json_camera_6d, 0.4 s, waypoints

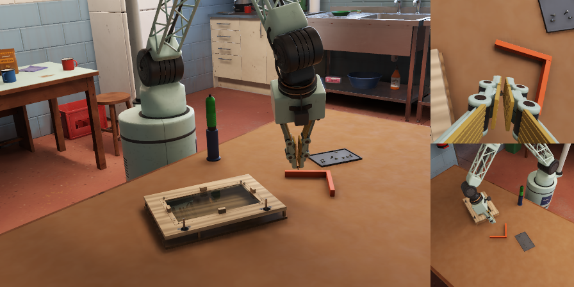R 221 41 1211, 12 73 68, 99 -12 -5, 5. Base. Camera 574, -5 -94 -35
{"arm": {"position": [0.221, 0.041, 1.211], "rotation": [-0.046, -0.677, 0.734, 0.992, -0.120, -0.049], "gripper": 0.005}, "base": [0.000, 0.000, 0.000]}

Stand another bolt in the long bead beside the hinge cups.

{"arm": {"position": [0.141, 0.077, 1.119], "rotation": [-0.083, -0.396, 0.914, 0.994, -0.094, 0.049], "gripper": 0.004}, "base": [0.000, 0.000, 0.000]}
